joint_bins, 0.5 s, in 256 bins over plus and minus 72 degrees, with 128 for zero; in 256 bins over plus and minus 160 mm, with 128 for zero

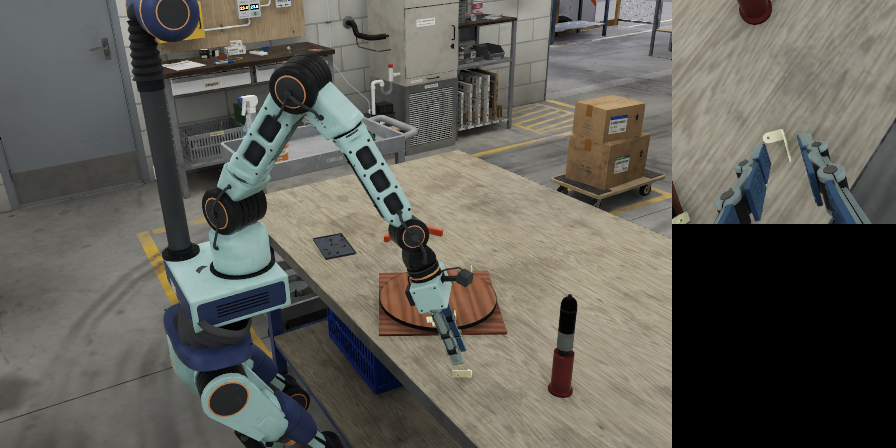R joints 66 32 17 123 -41 8 29, 356 -373 833, 26 -23 -94, -66 -75 0, 32. Torso joints 331. Base. Camera -314 -1274 1635, 38 83 -41, 90 -44 -6

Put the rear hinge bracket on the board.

122 132 121 127 127 124 130 26 128 128 128 128
